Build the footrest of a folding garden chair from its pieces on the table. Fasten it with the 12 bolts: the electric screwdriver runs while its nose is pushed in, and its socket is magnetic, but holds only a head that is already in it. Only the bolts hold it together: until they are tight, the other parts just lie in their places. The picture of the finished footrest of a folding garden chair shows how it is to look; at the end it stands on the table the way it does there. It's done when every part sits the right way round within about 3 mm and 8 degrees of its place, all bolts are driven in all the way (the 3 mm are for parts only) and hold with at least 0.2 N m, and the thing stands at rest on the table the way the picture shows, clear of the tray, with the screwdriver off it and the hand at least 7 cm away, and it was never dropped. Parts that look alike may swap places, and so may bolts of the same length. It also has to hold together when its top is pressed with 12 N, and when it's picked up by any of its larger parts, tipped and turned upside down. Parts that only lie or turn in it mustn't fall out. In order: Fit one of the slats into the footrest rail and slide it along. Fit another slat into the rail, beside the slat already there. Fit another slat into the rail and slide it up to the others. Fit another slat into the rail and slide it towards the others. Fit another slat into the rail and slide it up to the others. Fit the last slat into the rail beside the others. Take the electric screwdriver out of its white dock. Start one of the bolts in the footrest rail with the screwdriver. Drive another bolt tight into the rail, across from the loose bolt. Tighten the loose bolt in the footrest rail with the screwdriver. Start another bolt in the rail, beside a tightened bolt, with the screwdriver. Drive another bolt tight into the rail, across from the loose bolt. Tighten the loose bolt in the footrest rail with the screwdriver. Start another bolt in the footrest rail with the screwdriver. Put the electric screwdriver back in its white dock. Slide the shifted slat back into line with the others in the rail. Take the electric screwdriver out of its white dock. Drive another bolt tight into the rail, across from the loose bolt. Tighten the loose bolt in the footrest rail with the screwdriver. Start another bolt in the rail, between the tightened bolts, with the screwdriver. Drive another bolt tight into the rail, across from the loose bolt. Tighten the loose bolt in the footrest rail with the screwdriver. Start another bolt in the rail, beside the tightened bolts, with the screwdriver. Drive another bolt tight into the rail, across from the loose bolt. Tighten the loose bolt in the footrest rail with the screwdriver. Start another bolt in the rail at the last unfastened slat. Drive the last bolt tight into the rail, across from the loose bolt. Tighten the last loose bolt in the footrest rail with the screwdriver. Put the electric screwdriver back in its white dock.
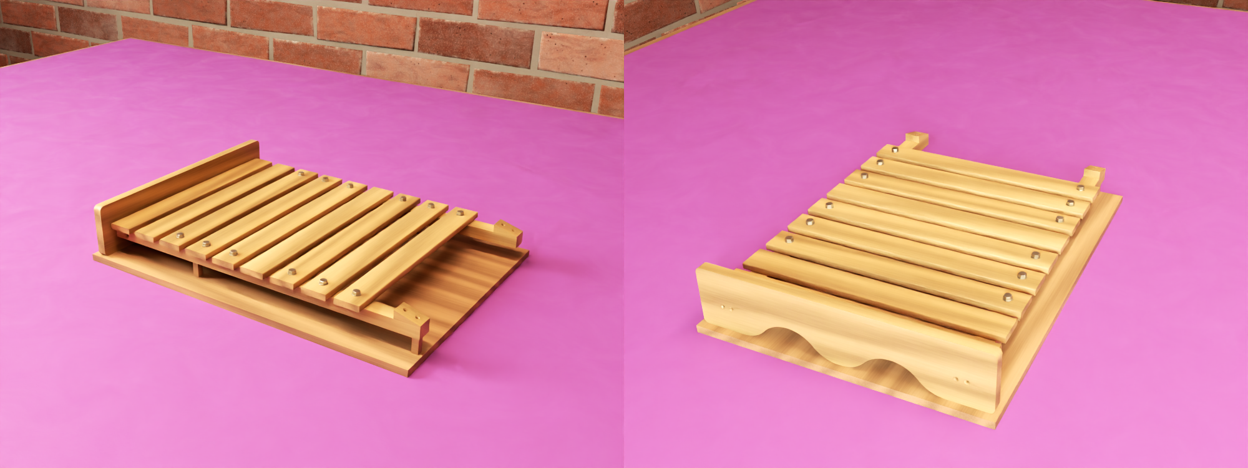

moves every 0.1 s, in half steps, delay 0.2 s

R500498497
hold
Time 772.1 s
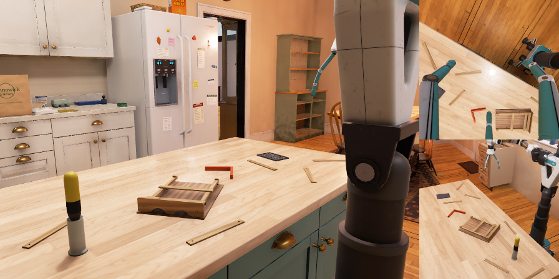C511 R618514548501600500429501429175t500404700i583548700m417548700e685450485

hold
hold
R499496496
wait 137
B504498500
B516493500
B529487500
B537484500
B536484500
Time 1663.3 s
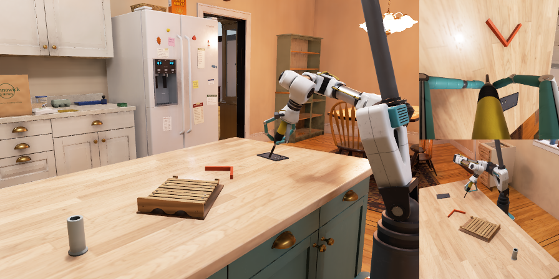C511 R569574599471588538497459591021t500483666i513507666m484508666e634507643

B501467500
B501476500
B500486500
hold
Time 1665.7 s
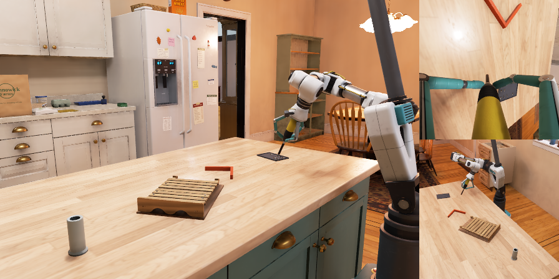C511 R581574610471588539497459591021t500483666i513507666m484508666e648507657

hold
hold
hold
hold
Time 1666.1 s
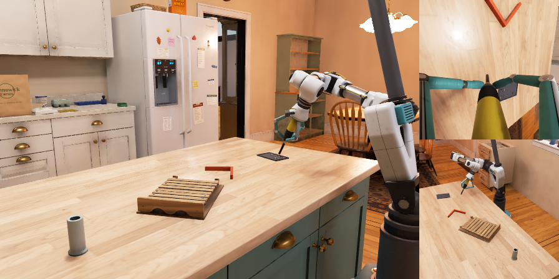C511 R582574612471588538497459591021t500483666i513507666m484508666e649508658

hold
hold
hold
R503496500
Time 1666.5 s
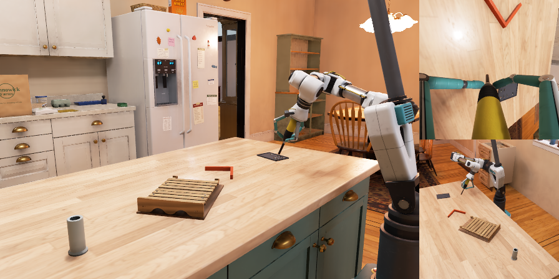C511 R581574611471588539497459591021t500483666i513507666m484508666e648507658

hold
hold
hold
hold
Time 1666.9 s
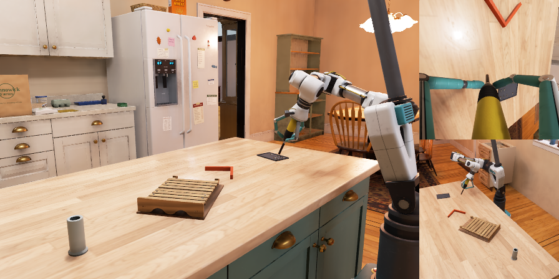C511 R582574611471588538497459591021t500483666i513507666m484508666e649508658

hold
hold
hold
hold
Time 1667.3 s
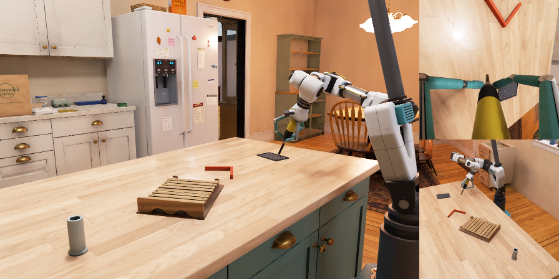C511 R581574611471588538497459591021t500483666i513507666m484508666e648508658

hold
hold
hold
Rm526479475
hold
hold
Rm526479476
hold
hold
hold
Ri484490488
hold
Rm526479475
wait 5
R502494499500504503500e507494502
R505490503503510510500e517474499
R513488515504520520500e531466503
R524490532502528534500
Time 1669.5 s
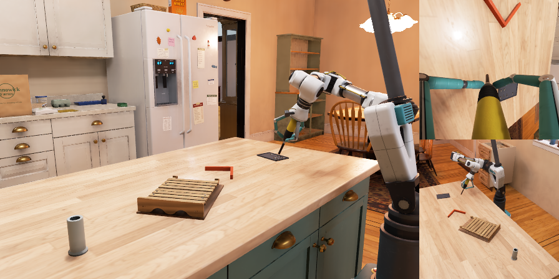C511 R581574612470587539500459591021t500483666i513507666m484508666e649506658

R533500556497534544500
R536508584487534547500
R540512602474530544500
R543512612463524540500
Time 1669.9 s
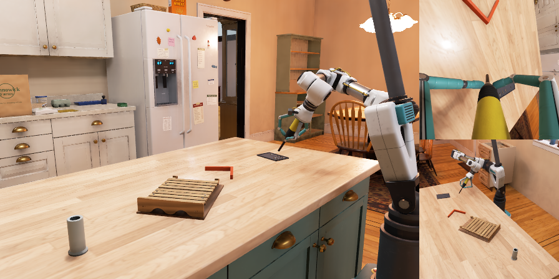C511 R585573621459579545525462589021t500483666i513507666m484508666e661505663

R543514618454518535500
R542520623447514530500
R540522625442510527500
R538522624438508525500
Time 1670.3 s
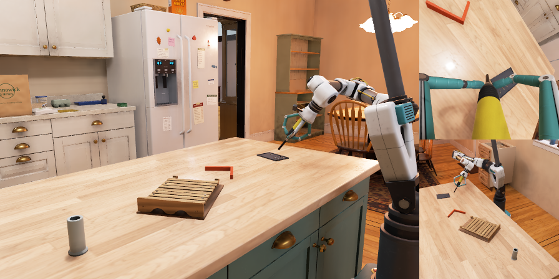C511 R591576640447579531541492591021t500483666i513507666m484508666e698521672

R535522621434506523500
R532524621430506522500
R531528617427504518500
R529532614426504517500m527479475
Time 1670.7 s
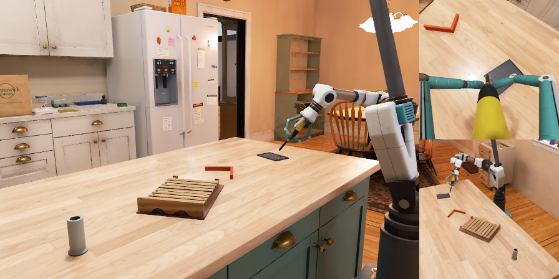C511 R596581656438578507543526586020t500483666i513507666m484508666e724532668

R524536605426504514500t500522485
R519540596425502513500
R514542579428500510500
R511544564434500508500t500523484
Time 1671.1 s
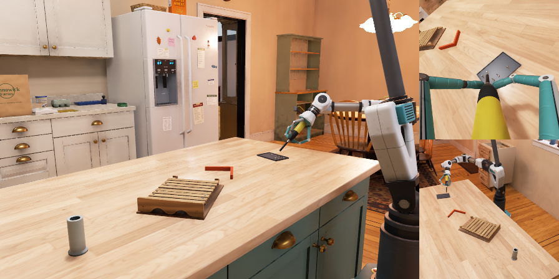C511 R601587674432567472541567561020t500483666i513507666m484508666e735541664

R508538548444498504500e450540518
R505528532458498503500
R502516519474500503500t500522485m526479475
hold
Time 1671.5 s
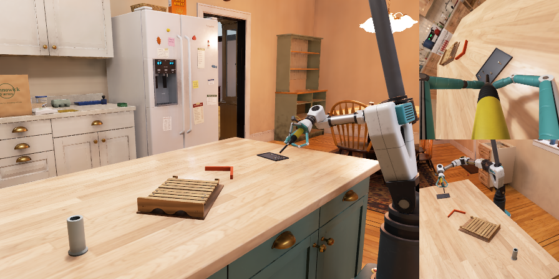C511 R602594682430553452538585537020t500483666i513507666m484508666e729547666

hold
Rt500523484
hold
hold
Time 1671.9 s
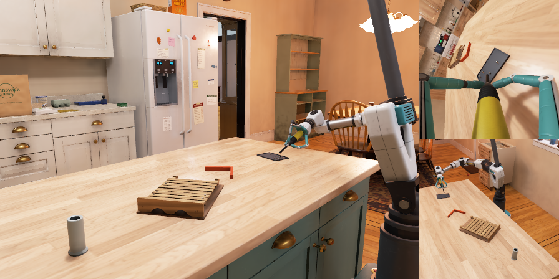C511 R602595684429547448537588529020t500483666i513507666m484508666e726549667

Rt500522485
hold
hold
Rt500523484
hold
hold
Ri483490488
Rt500522485
hold
hold
Rt500523484
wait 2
Rt500522485m526479476
hold
Rm526479475
R500496497502498499500t500523484
R499500498507496502500
R499506498514496507500
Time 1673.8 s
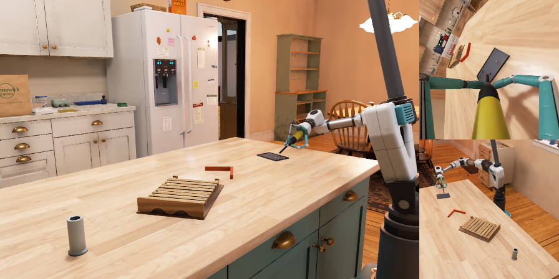C511 R602595684429547448537588529020t500483666i513507666m484508666e726549667

R497510500518496509500t500522485m526479476
R499510498517496512500
R499506498514496507500
Rm527479475
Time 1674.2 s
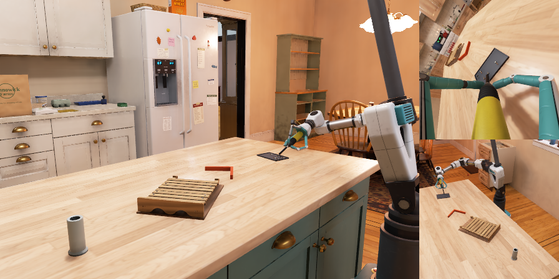C511 R602597684428548450532587537020t500483666i513507666m484508666e726550667

R500498497
Rm526479475
hold
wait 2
R500498497
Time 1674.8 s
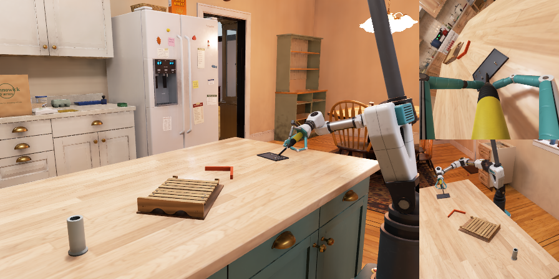C511 R602598684428548450530587540020t500483666i513507666m484508666e727550667

R500500497
R500504497
R500504497
R500506497m527479475
R500494497t500521486
hold
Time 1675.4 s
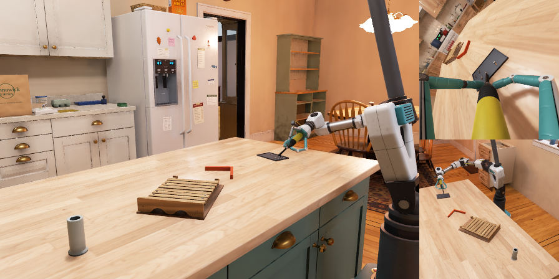C511 R601598684428548450530587540020t500483666i513507666m484507666e726551667

hold
Rt500523484m526480476
hold
hold
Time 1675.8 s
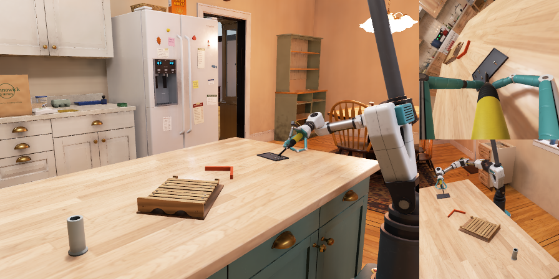C511 R601598684428548450530587540020t500482666i513507666m484507666e726551667

hold
hold
Rm526480476
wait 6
R499496498
R497498497
R492496494
R490496490
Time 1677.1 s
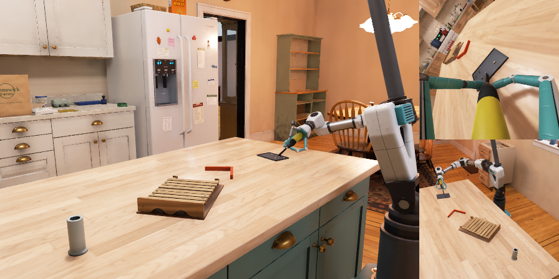C511 R601598684428548450530587540020t500483666i513507666m484507666e726551667

R487496487
R487496487
R487496487
R489496486
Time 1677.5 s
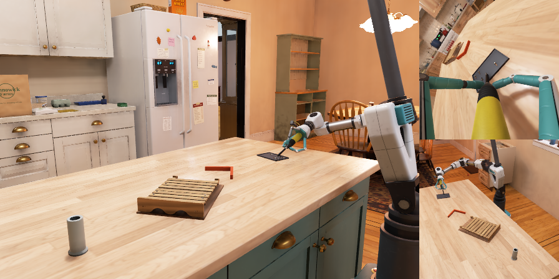C511 R600598684428548450530587540020t500483666i513507666m484507666e726551667

R489496486t500523485
R487496487
R487496487i484489488
R487496487
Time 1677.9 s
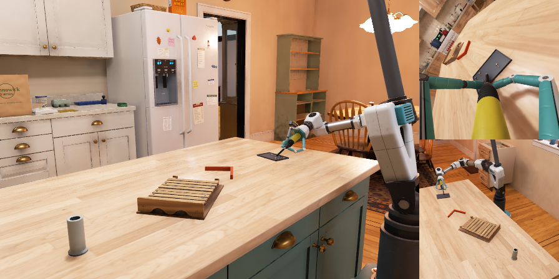C511 R598598682428548450530587540020t500483666i513507666m484507666e725551667

R488496489t500522485m527480476
R488494489m527480475
R487494487i483490488
R486494486t500523485
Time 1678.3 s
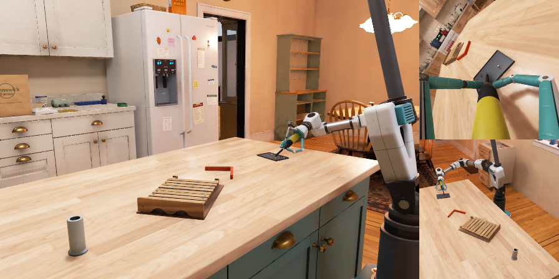C511 R595598680428548450530587540020t500483666i513507666m484507666e724552668

R486494486m526480476
R487496487t500523484m526481476
R488496489
R488496489
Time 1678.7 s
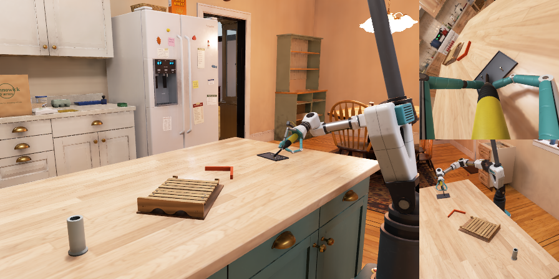C511 R593598678428548450530587540020t500483666i513507666m484507666e723552668

R488496489m527480476
R487496487
R487496487t500523485
R487496487m526480476
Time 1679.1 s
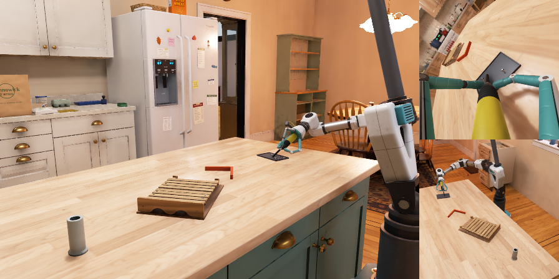C511 R591598677428548450530587540020t500483666i513507666m484508666e721552668

R490496490
R491496492
R495496494
hold
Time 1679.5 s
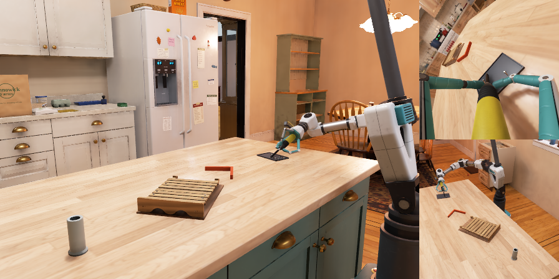C511 R589598675428548450530587540020t500483666i513507666m484508666e720553668

R499496496
hold
R503498497493504495500
R507498502485510489500
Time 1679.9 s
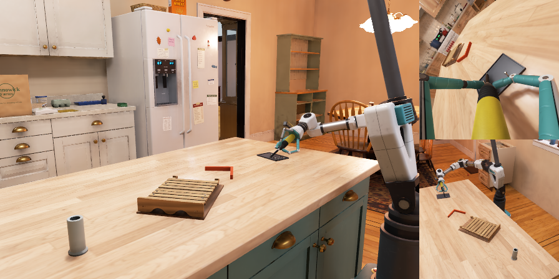C511 R588598675428548450530587540020t500483666i513507666m484508666e720553668

R507498502485510489500
Rt500522485m527480475
R499496496t500523485
R496496493
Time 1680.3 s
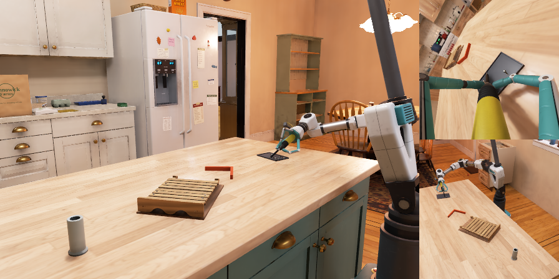C511 R589599675428547450535588532020t500483666i513507666m484508666e720553668

R495496494m526480476
R495496494
R496494495
R496492495
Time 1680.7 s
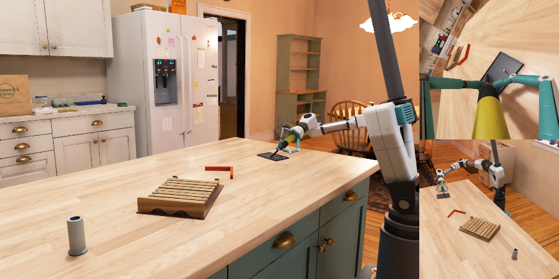C511 R588599675428548450536588532020t500483666i513507666m484507666e720553669

R498490494
R498490494
R499490496
R502492499
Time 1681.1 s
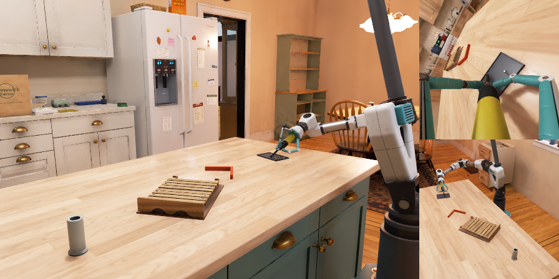C511 R588598675428548450536588532020t500483666i513507666m484508666e720552669

R505492503
R508490504
R511488501
R512486498
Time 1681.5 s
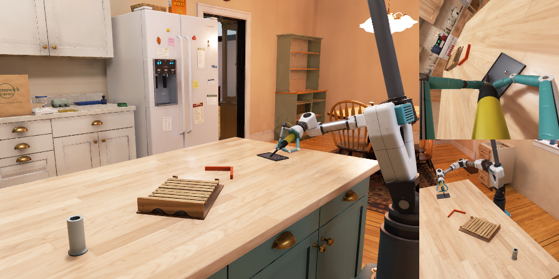C511 R588597675428548450536588532020t500483666i513507666m484508666e720552669

R511484494
R511486491
R508488491
hold
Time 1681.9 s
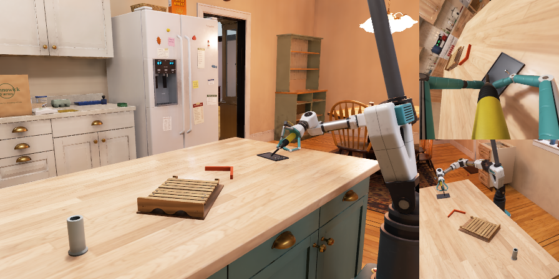C511 R590596675428548450536588532020t500483666i513507666m484508666e722551668

hold
hold
hold
Rm526481476
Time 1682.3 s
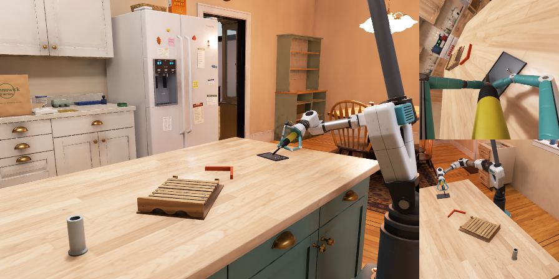C511 R590595674428548450536588532020t500483666i513507666m484508666e723551668

hold
hold
Rm527480476
hold
hold
Rm526481476
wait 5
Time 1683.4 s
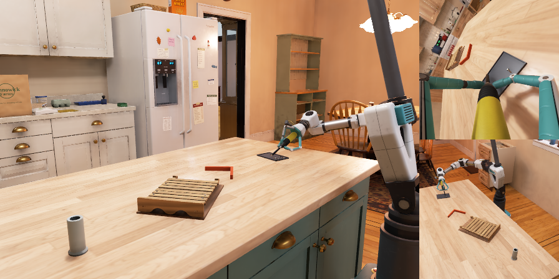C511 R590595674428548450536588532020t500483666i513507666m484508666e723551668

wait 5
R502482496e497490503
R503464497
R503442497
R502432496
R500436497
